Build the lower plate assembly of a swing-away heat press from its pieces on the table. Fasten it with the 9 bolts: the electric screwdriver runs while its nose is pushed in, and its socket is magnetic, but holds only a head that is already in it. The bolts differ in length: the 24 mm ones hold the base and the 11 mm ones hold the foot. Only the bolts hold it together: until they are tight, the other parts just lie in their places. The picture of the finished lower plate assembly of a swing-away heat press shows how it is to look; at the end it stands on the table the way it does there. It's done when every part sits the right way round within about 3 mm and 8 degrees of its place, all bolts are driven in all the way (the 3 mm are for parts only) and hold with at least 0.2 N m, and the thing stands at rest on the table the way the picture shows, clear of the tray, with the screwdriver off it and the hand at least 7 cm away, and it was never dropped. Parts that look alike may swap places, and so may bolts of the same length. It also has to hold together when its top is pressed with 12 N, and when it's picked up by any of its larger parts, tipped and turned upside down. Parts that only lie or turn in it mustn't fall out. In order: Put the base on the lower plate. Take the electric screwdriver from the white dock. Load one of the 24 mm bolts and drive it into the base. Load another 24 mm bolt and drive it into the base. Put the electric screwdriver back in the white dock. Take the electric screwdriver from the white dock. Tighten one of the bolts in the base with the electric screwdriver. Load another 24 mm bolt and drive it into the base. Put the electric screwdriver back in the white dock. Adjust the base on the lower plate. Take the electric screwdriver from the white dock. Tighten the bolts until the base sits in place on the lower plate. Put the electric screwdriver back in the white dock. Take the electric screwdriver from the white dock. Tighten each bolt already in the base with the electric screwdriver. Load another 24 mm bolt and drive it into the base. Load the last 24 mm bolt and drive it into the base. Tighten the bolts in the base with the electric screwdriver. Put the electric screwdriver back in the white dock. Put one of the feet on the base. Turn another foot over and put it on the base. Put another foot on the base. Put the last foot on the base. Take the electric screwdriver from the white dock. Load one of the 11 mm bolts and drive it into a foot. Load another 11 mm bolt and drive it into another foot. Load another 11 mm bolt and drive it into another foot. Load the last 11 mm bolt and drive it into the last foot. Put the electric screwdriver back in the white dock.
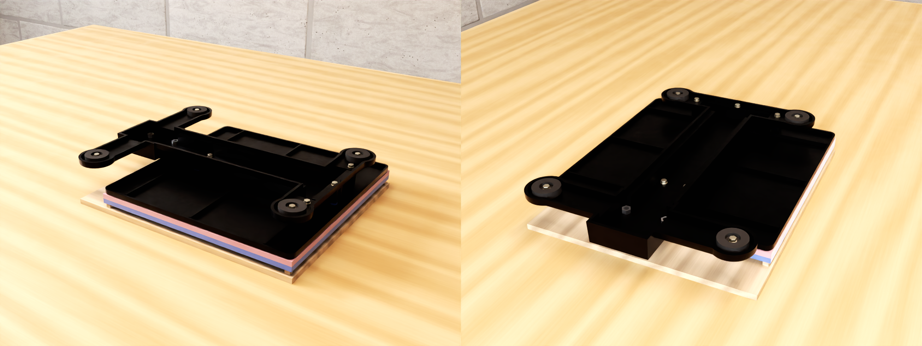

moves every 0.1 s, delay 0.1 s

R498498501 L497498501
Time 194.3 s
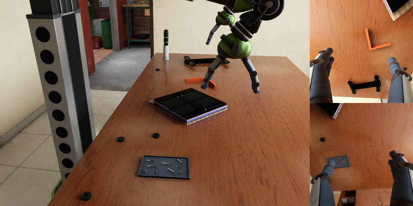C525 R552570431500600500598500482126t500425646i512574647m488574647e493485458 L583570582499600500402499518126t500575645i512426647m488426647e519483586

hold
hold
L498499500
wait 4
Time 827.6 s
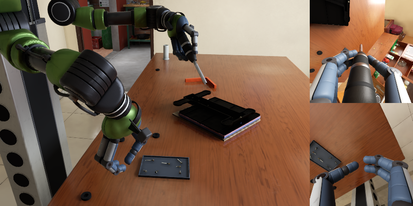C525 R481594373496600496435495424010t500486629i512513631m488513631e403525412 L527554464537567436548427451020t500519645i512482646m488482646e412523510

R526510564502487498500
R527510564502487498500 L499499500
R526511563502487498500
R525512560502488498500
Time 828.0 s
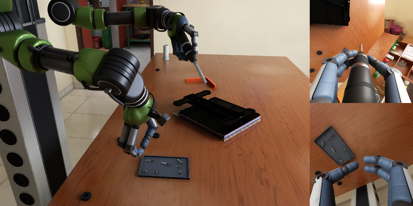C525 R489598392498600497446496416010t500486629i512513631m488513631e401525407 L527554464537567436548427451020t500519645i512482646m488482646e412523510

R523514554502490498500
R519516546503492498500
R515517535502494499500
R509517523502496499500
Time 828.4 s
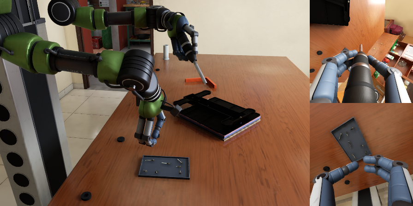C525 R496602407499600498455498411010t500486629i512513631m488513631e405526403 L527554464537567436548427451020t500519645i512482646m488482646e412523510

R505515513
R502511506
R500507503
R499504501
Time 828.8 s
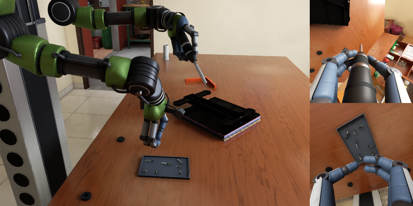C525 R497607411499600499456499410010t500486629i512513631m488513631e407526402 L527554464537567436548427451020t500519645i512482646m488482646e412523510

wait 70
Li500522491
hold
hold
hold
hold
hold
hold
hold
hold
hold
hold
hold
hold
R500501500499502500500
R502503501499505501500
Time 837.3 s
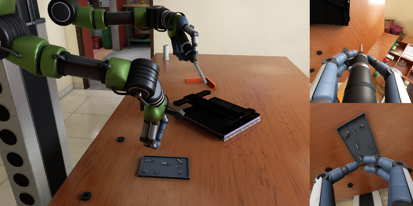C525 R497607411500600500456499410010t500486629i512513631m488513631e407526402 L527554464537567436548427451020t500519645i512482646m488481646e412523510

R505506501498511502500
R507508502498516502500
R510512501497522502500
R512514502497526502500
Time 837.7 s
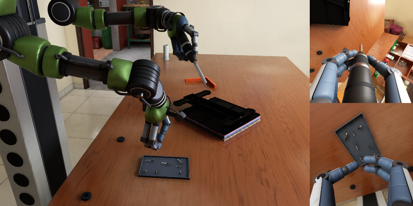C525 R499609411498600498446497416010t500486629i512513631m488513631e409526402 L527554464537567436548427451020t500519645i512482646m488481646e412523510

R512517502497527502500
R511519502497525501500
R509520502498520500500
R506520501499515499500
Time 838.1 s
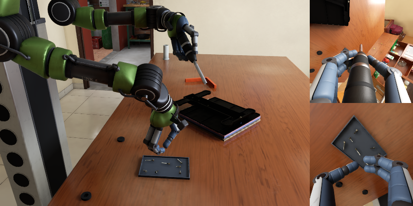C525 R502615411494600495425493434010t500486629i512513631m488513631e413526401 L527554464537567436548427451020t500519645i512482646m488481646e412523510

R503518501
R501515500500505499500
R500510500
R499507500
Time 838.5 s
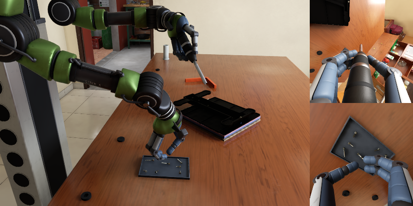C525 R504620412494600496419493442010t500486629i512513631m488513631e415526401 L527554464537567436548427451020t500519645i512482646m488481646e412523510

hold
hold
hold
hold
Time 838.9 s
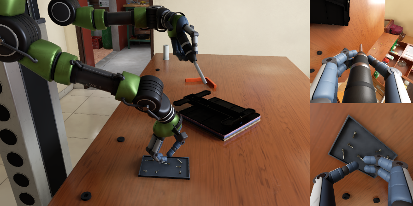C525 R504622411495600496419493442010t500486629i512513631m488513631e415526401 L527554464537567436548427451020t500519645i512482646m488481646e412523510

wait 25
R499500500
R499502500500501500500
R499504500
R499506500500502500500
R499507500500502500500
R500507500500502500500
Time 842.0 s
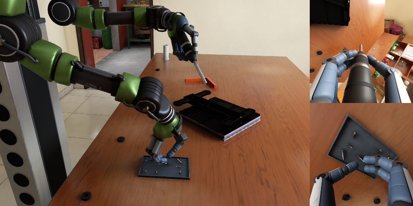C525 R504623411494600496418493443010t500486629i512513631m488513631e416526401 L527554464537567436548427451020t500519645i512482646m488481646e412523510

R500505500500502500500
R499504500
R499503500
R499502500
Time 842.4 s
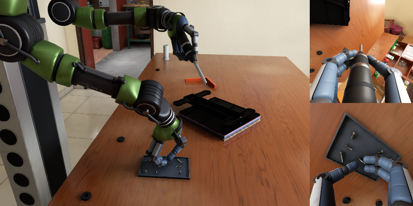C525 R504625411494600496417493445010t500486629i512513631m488513631e417526401 L527554464537567436548427451020t500519645i512482646m488481646e412523510

R499502500
R499502500
R499503500
R499503500
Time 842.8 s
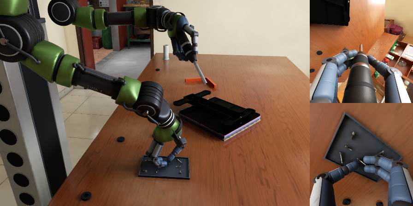C525 R504626411494600496417493445010t500486629i512513631m488513631e418526401 L527554464537567436548427451020t500519645i512482646m488481646e412523510

R499503500
R499499500
hold
hold
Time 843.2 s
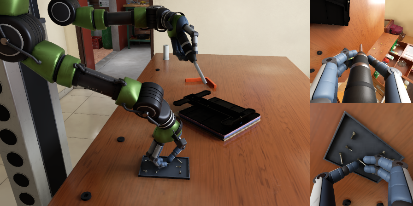C525 R504626412494600496417493445009t500486629i512513631m488512630e418526401 L527554464537567436548427451020t500519645i512482646m488481646e412523510

Rt500500501
hold
hold
hold
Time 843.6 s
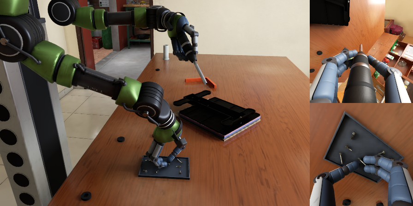C525 R504626411494600496417493445009t500486630i512513631m488512631e418526401 L527554464537567436548427451020t500519645i512482646m488481646e412523510

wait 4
Rt500501500
R498500500t500503498i500498499m500498499
R498501500t500504498i500497499m500497499
R499501500t500505497i500496498m500496498
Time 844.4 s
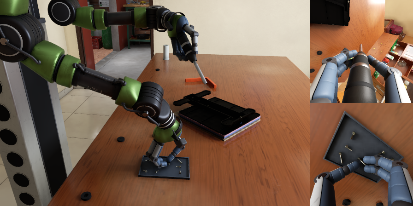C525 R504626411494600496417493445006t500489628i512511630m488511630e418527401 L527554464537567436548427451020t500519645i512482646m488481646e412523510

Rt500504498
Rt500503499i500497499m500497499
hold
Rt500502500i500498500m500498500
Ri500498500m500498500
